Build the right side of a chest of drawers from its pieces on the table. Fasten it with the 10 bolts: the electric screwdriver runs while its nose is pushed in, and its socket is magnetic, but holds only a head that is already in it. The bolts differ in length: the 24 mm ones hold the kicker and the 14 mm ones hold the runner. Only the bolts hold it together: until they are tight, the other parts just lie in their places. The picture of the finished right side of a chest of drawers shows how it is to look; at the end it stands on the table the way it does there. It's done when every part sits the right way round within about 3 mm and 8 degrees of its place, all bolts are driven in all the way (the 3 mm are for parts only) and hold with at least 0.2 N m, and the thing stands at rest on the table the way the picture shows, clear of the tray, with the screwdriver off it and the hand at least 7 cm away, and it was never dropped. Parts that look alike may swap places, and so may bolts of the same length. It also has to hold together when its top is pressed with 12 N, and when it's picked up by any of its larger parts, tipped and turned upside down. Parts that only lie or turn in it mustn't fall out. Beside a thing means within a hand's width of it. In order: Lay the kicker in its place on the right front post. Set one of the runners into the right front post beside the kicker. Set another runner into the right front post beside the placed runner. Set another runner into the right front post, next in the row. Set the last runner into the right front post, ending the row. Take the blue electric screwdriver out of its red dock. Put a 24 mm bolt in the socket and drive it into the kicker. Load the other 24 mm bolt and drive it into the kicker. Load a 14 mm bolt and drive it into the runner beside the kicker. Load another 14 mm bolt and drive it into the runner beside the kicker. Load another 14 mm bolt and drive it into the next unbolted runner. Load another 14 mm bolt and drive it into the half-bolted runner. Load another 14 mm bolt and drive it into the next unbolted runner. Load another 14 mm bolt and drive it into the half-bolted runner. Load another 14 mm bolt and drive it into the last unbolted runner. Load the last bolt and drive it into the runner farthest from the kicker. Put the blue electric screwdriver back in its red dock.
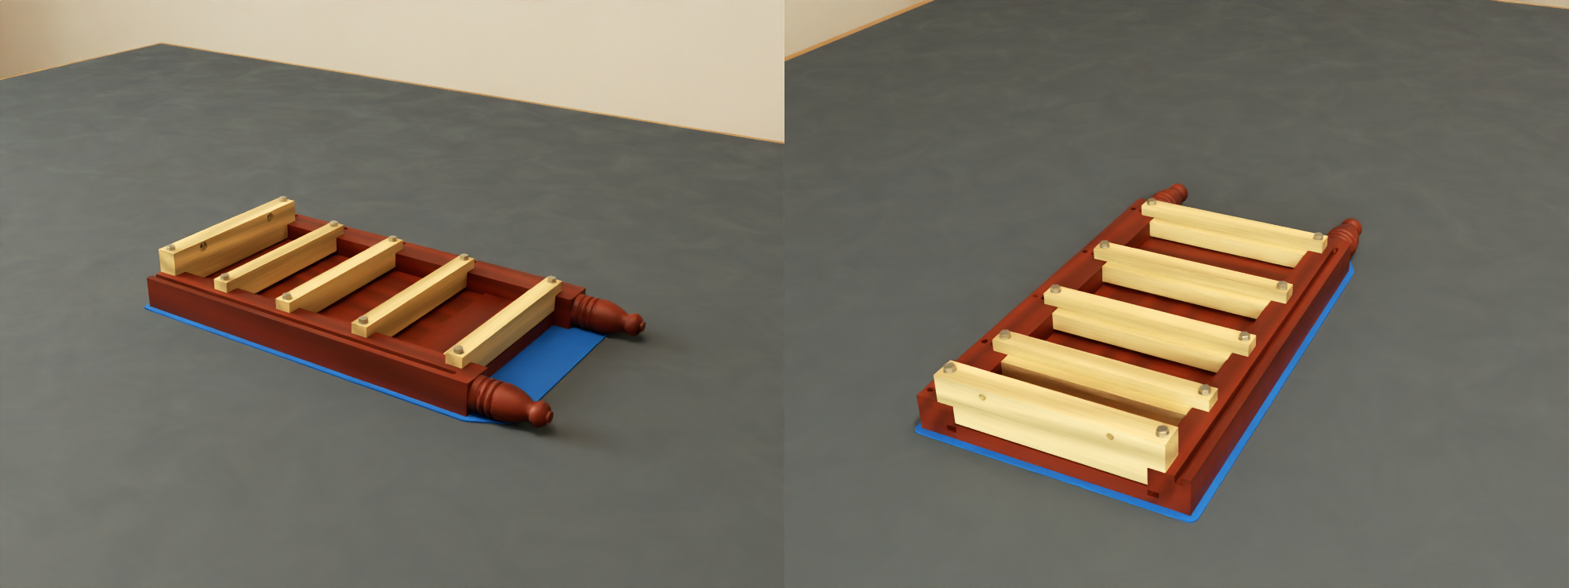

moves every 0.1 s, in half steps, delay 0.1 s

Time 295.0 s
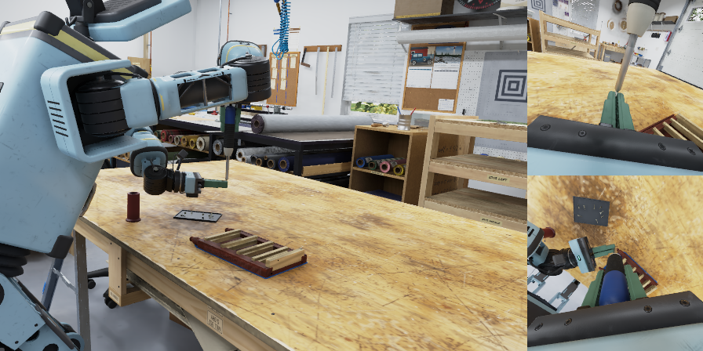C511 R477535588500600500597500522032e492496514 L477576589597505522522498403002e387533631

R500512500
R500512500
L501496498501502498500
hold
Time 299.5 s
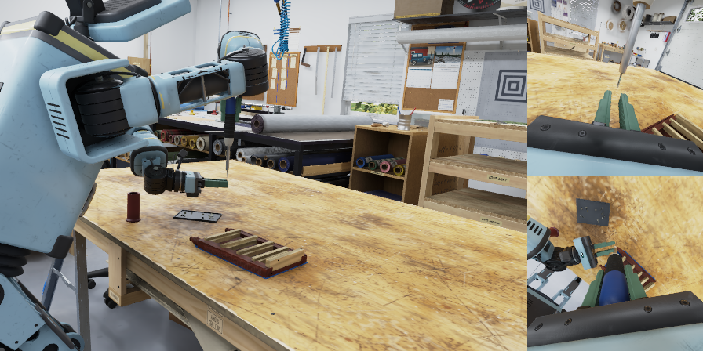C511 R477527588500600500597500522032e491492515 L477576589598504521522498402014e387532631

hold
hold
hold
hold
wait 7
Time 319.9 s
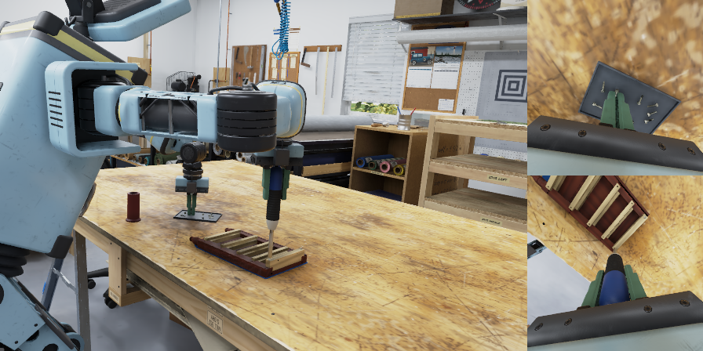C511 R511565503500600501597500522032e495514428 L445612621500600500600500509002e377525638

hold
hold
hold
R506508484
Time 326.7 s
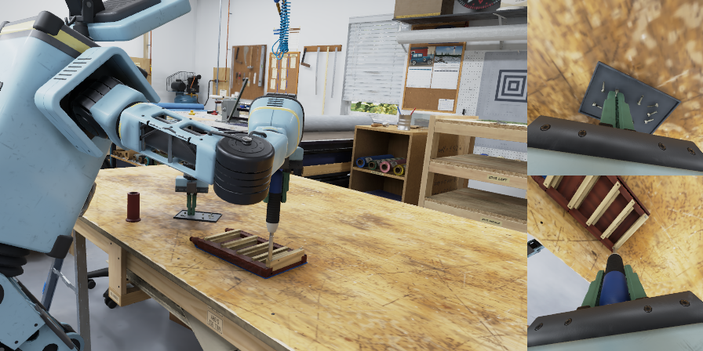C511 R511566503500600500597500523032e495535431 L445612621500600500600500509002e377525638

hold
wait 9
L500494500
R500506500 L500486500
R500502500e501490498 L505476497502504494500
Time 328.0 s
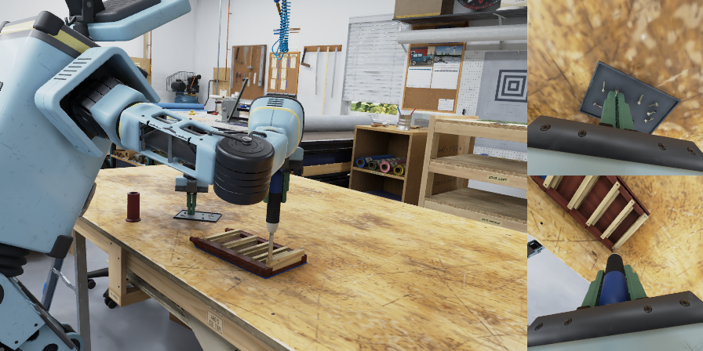C511 R511566503500600500597500522032e495535431 L445611621500600500600500509002e377524638

R500498500 L511468491505512488500
R500492500e503486497 L517466480509524478500
R500488500 L525472471513536467500
R505482504e506488505 L529474467519542458500
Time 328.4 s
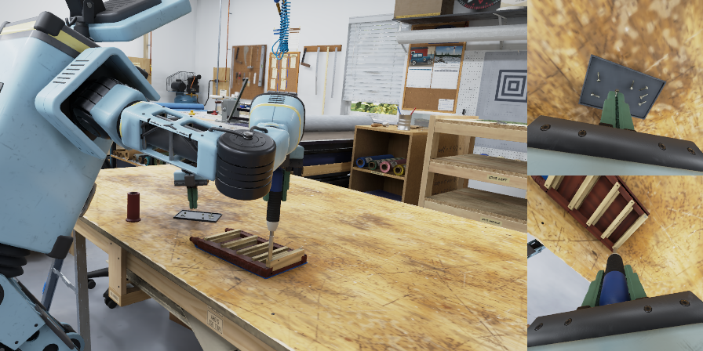C511 R512565503500600500597500522032e495532431 L449604617517598505598484491002e373520640

R509474511 L529472467523542456500
R517478520e514496526 L529470464527542457500
R527484529e518494534 L529470461530540460500
R536488537e518492540 L530470463534538461500
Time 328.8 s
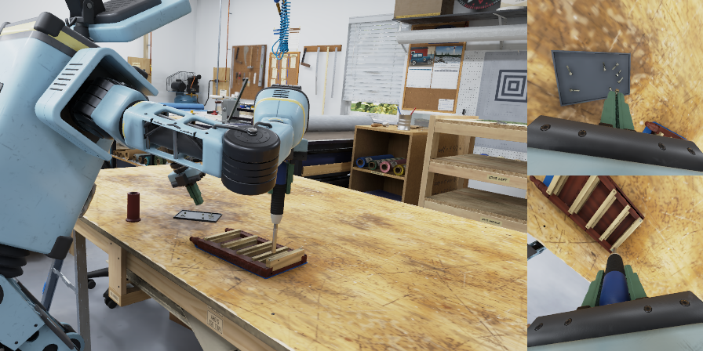C511 R516561507500600500597500522032e498531436 L455598608551585513580459455002e369520642

R542492540e518488543 L530468465538536459500
R544496541e518484543 L529468464541534459500
R542498543e518482543 L529470461543532460500
R539498540 L530468460547528462500
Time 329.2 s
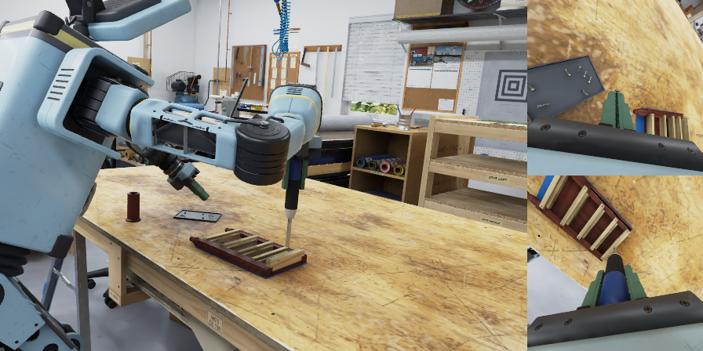C511 R525560516499600500597501522032e502527446 L462590600577561518551458425002e370525641

R535502536 L527466463550524461500
R527506529 L526464464551520460500
R520508520 L525464466553516461500
R514506515 L525464469549512466500e541522475
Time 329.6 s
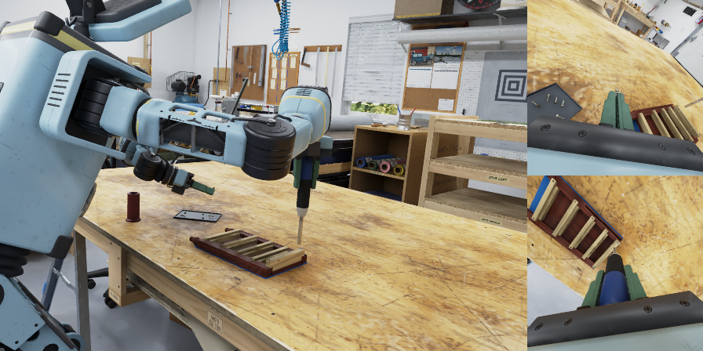C511 R532561523500600500597500522032e504528454 L468583592594527521527479406002e376534637

R509502508e502496510 L527466473544508472500
R505500504 L532472485531504480500
L534480498515502489500
L529490504505500497500
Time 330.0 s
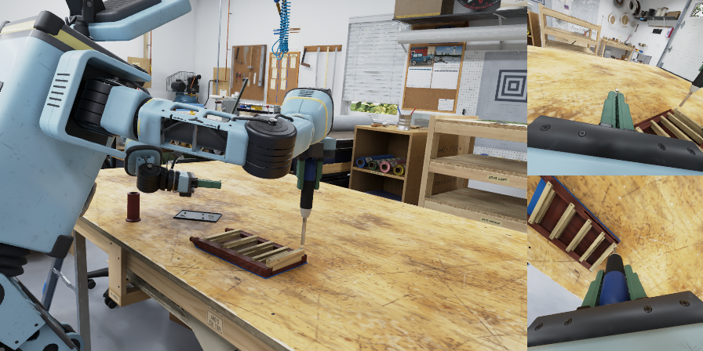C511 R533562524500600500597500522032e505528455 L474577588597507522522498402002e383534632

L520490504
L511496502
hold
L500500500
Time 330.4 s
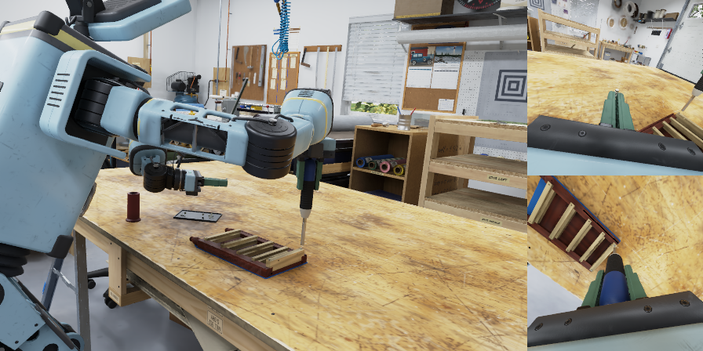C511 R533562524500600500597500522032e505528455 L477575589597507522522498402002e385534632

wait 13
R499500502
R498502506
R499504507
R499506507
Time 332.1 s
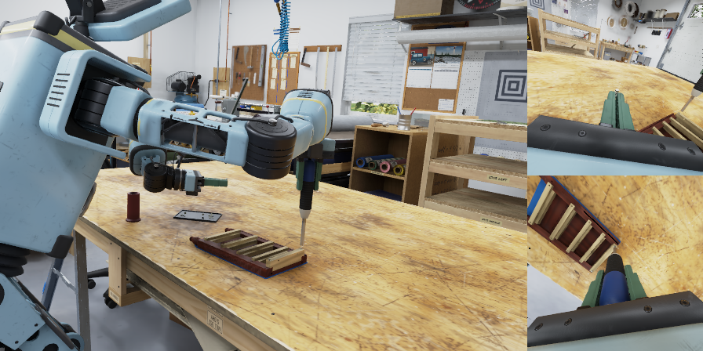C511 R533563525500600500597500522032e505528456 L477575589597507522522498402002e385534632

R499506504
hold
hold
hold
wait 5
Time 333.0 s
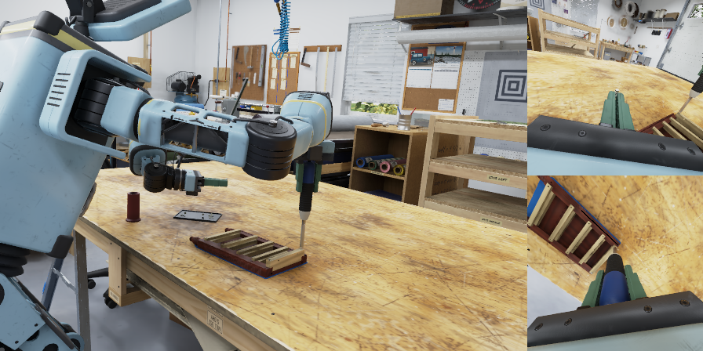C511 R533564525500600500597500522032e505529456 L477575589597507522522498402002e385534632

R500502500
R500506500
R498510499
R498510499
R500512500
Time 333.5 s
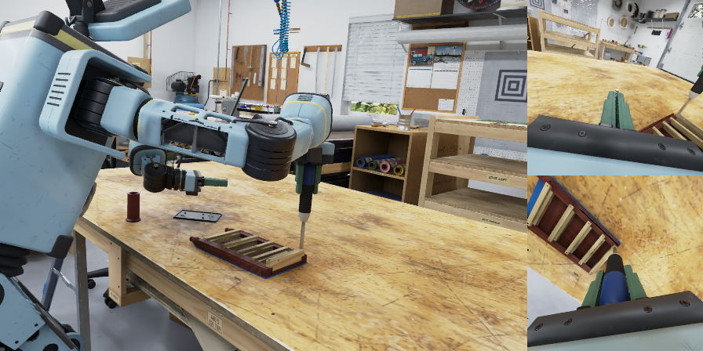C511 R532565525500600501597500522032e505529456 L477575589597507522522498402002e385534632

hold
hold
R500508500
R500508500
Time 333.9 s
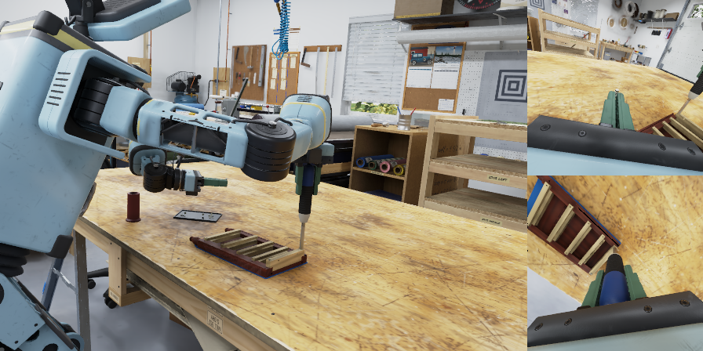C511 R533566525500600500597500522032e505529456 L477575589597507522522498402002e385534632

R500510500
hold
hold
hold
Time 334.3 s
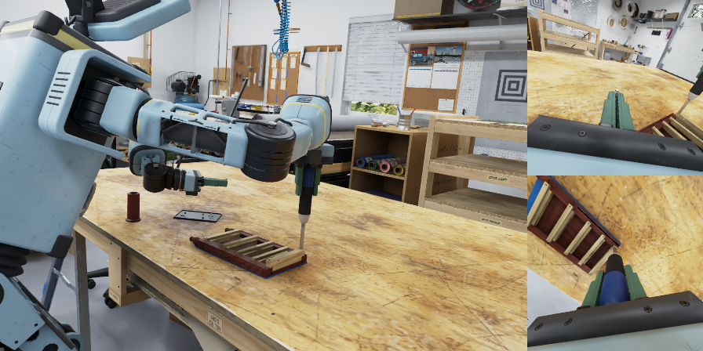C511 R532566525500600500597500522032e505529456 L477575589597507522522498402002e385534632

R500510500
hold
hold
hold
hold
R500510500
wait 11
Re496524505
hold
R500512500
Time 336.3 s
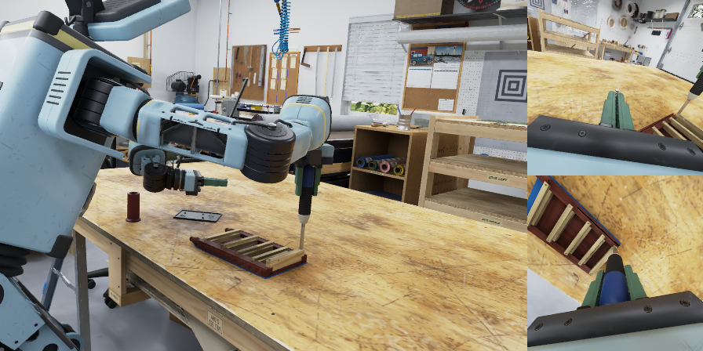C511 R532566525500600500597500522032e504532456 L477575589597507522522498402002e385534632

hold
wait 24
R500508500
R500506500e501492496
R500498500
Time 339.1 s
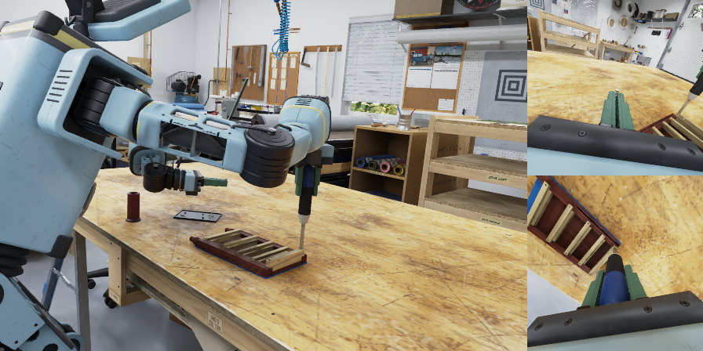C511 R532566525500600500597500522032e504531456 L477575589597507522522498402002e385534632

R500488500e504484498
R493478508e505478504
R483464520e505472512
R465458536e507462525
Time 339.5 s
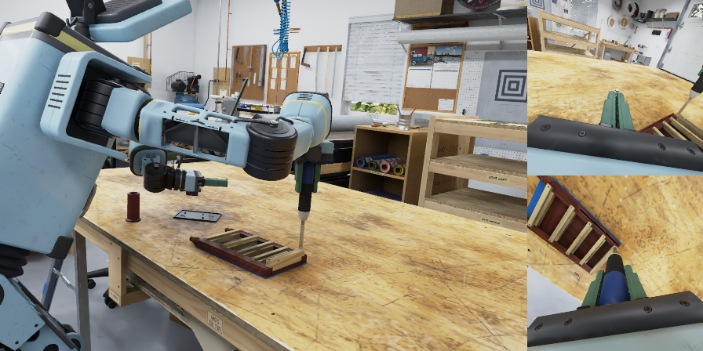C511 R531562527500600500597500522032e505527457 L477575589597506522522499402002e385534632

R452464551e509456535
R446464562e509462545
R442464566e506464553
R441464568e504460556
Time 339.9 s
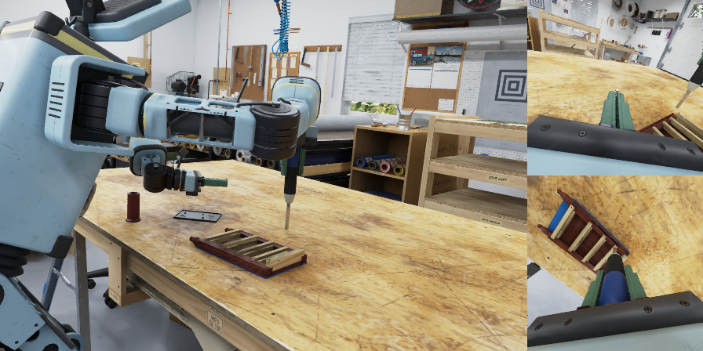C511 R520554540500600500597500522032e507518467 L477575589597507522522498402002e385534632

R441464568e499456558
R440464565e497458561
R440464565500500500500e493456563
R439468563
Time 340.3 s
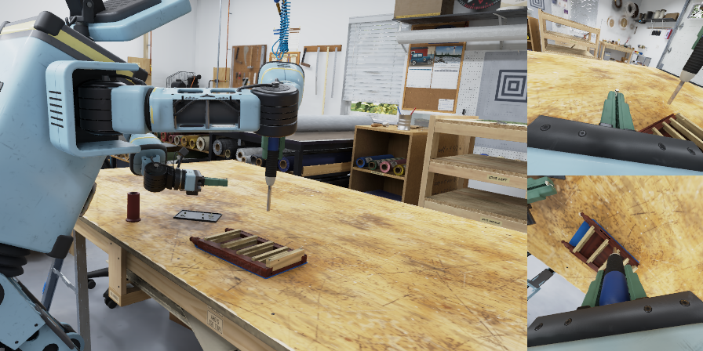C511 R506547555500600499598501522032e507509480 L477576589597507522522498402002e385534632

R438462565e484464566
R439468566e479456567
R442466566
R442466566
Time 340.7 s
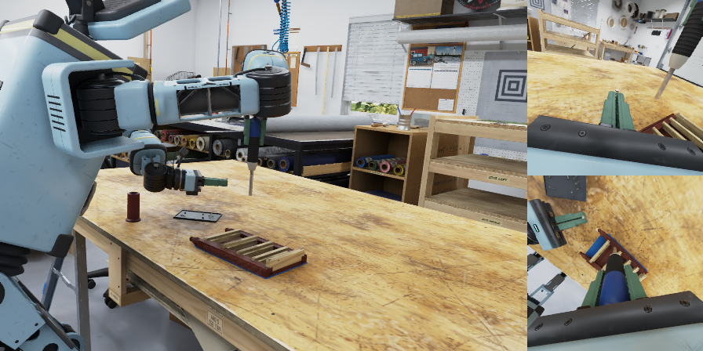C511 R493539570500600500597500522032e502501495 L477575589597506522522498402002e385533631

R442468566
R446468562
R451476556500500500500
R464486541
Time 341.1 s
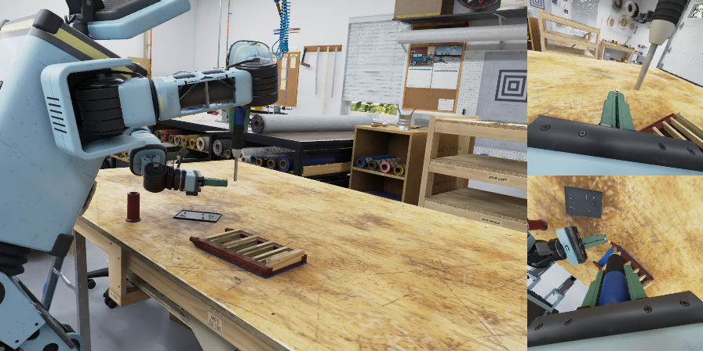C511 R481533584500600499598501522032e495497511 L477575589597507522522498402002e385533631

R480494523
R492498509
hold
hold
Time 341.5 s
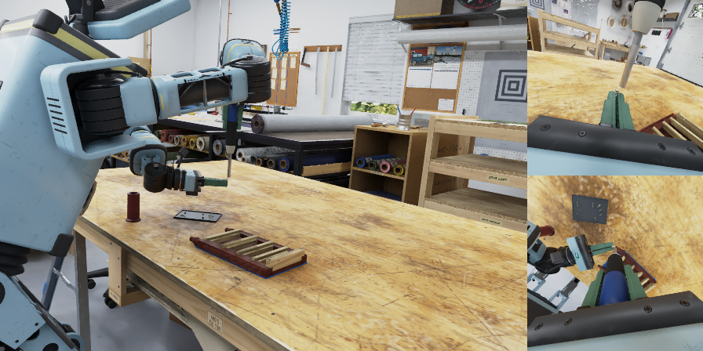C511 R479533587500600499598501522032e493496514 L477575589597507522522498402002e385533631

hold
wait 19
R497498503
R495498506
R492498506
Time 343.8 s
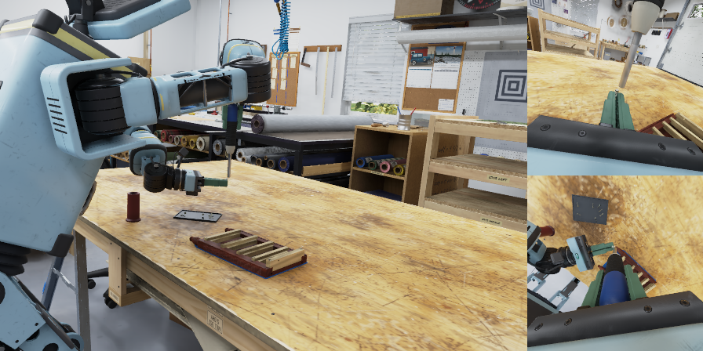C511 R478533588500600499598501522032e493496514 L477575589597507522522498402002e385533631

R492498506
L500498500
hold
hold
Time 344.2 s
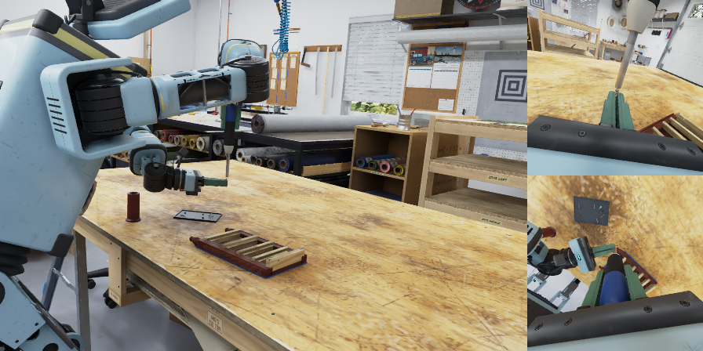C511 R477533588500600499598501522032e492496515 L477575589597507522522498402002e385533631

hold
hold
hold
hold
hold
hold
hold
hold
hold
R498498499
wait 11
R500500500
R500506500e501496498
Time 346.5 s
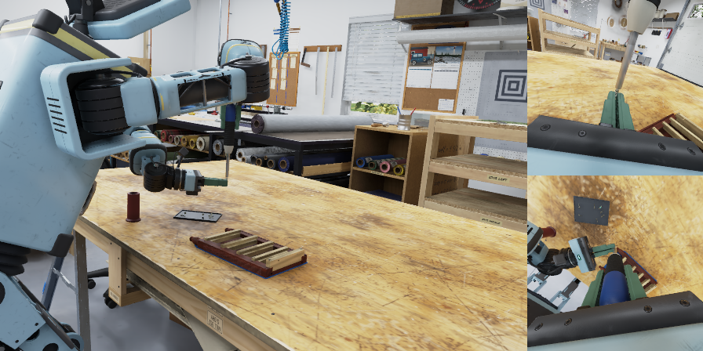C511 R477533588500600499598501522032e492496515 L477575589597507522522498402002e385533631

R500508500
R500506500
R502504501
R500512500
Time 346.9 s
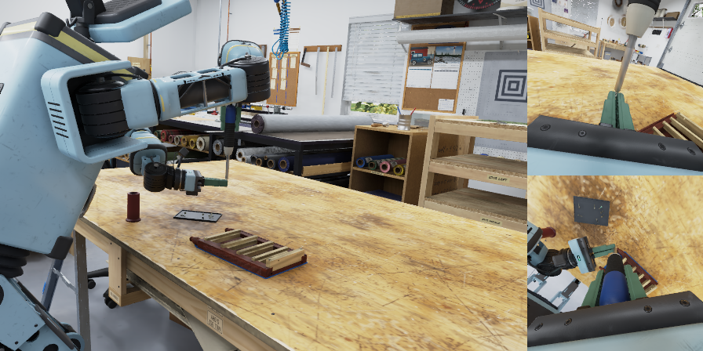C511 R477534588499600499597501522032e492496515 L477576589597507522522498402002e385534632

R500514500
R500512500
R501510498 L501494498500500497505
hold
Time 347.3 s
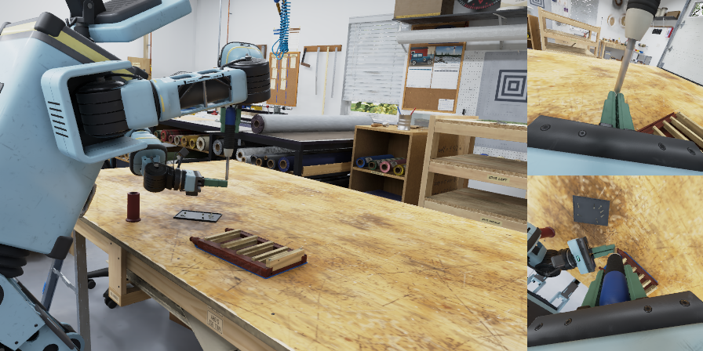C511 R477536588500600499597501522032e492497515 L477576589597507522522498402002e385534632

hold
hold
R500504500
R498498499
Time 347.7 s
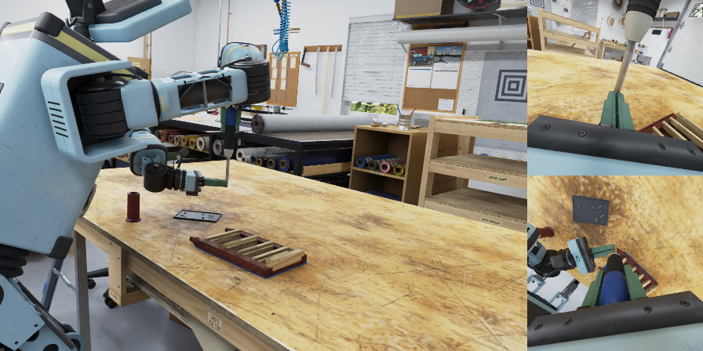C511 R477536588500600499597500522032e493497515 L477576589597507522522498402002e385534632

R498496499
hold
hold
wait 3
L499500502500500500514
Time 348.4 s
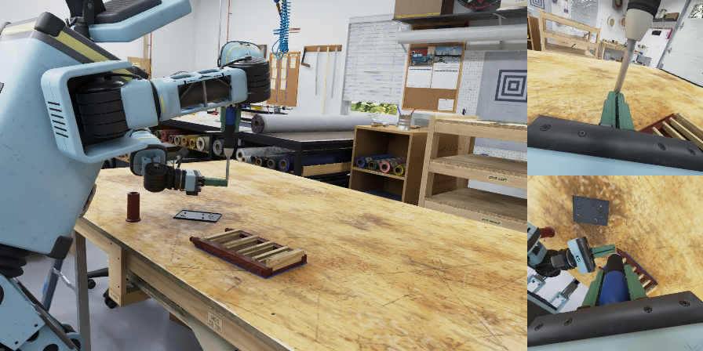C511 R477535588500600500598500522032e492497515 L477575589597507522522498402002e385534632

L499500502500500500512
hold
hold
hold
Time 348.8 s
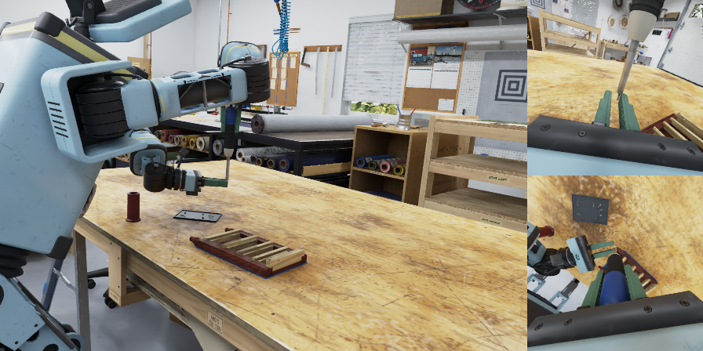C511 R477535588500600498598500522032e492497515 L477575589597507522522498403013e385534632

hold
hold
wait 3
R499498502
R500494500
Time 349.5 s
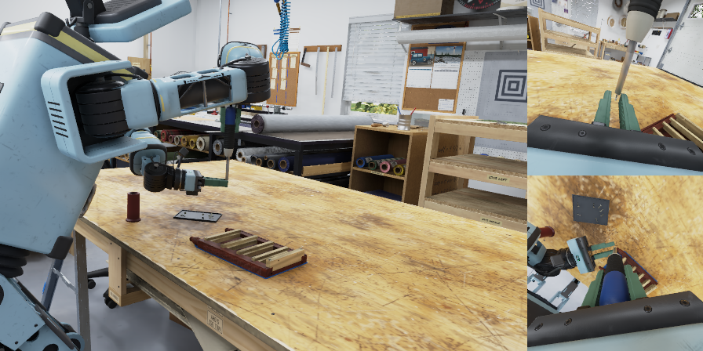C511 R477535588500600499597501522032e492497515 L477575589597507522522498402014e385534632

R500490500
R500486500
R500484500
R500480500
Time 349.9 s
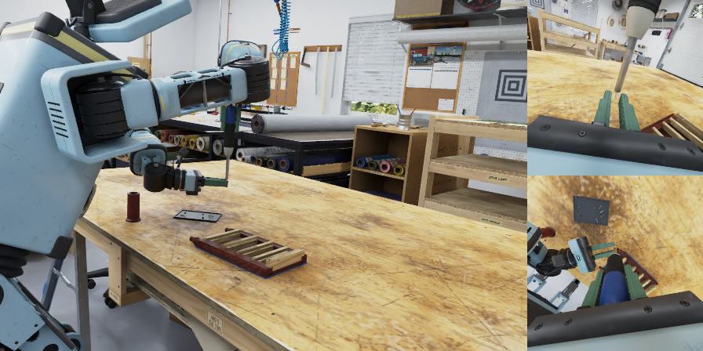C511 R477534588499600499598501522032e492496515 L477575589597507522522498402014e385534632

R500478500e493478499
R500480500 Le501498498
R501482498
hold
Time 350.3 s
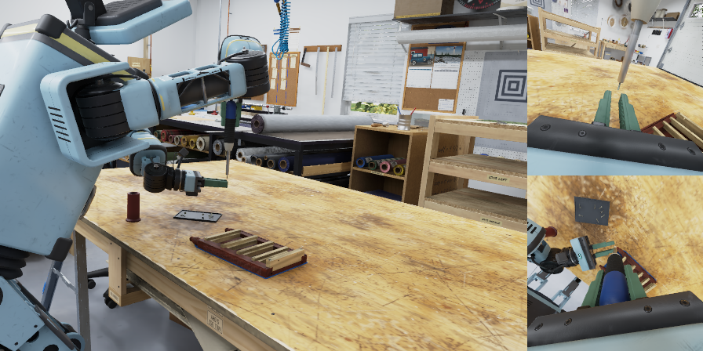C511 R477529588500600499598500522032e491491515 L477575589597507522522498402014e385533632

hold
hold
hold
hold
